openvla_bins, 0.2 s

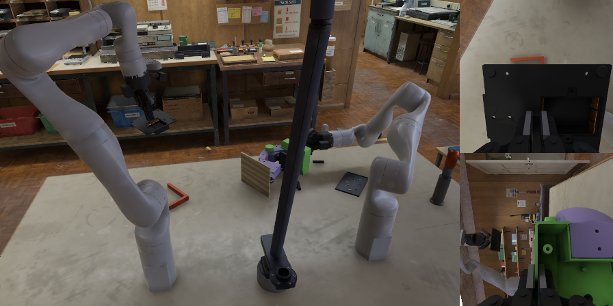R 290 -42 1432, -98 11 -13, 3 87 50, 2. L -265 -129 1091, 15 80 58, 65 37 -67, 7. Camera 813, -3 -87 -50

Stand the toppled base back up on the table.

123 121 119 135 133 119 0 128 128 128 128 128 128 1
